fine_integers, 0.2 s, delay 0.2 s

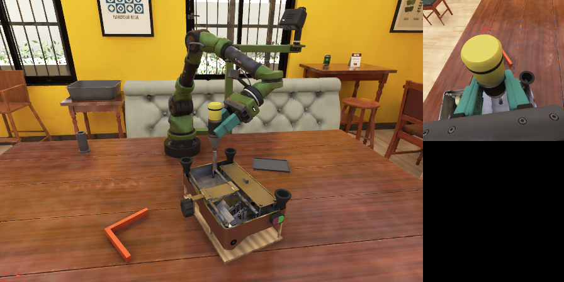R 430 91 274, 28 -78 -56, -94 -33 -1, 37. Camera 1075 -5 535, -90 12 -42, 13 99 1
43011,9117,27354,19429,-13797,10378,3686

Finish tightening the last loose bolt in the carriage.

36074,9006,27937,18783,-14312,10068,39
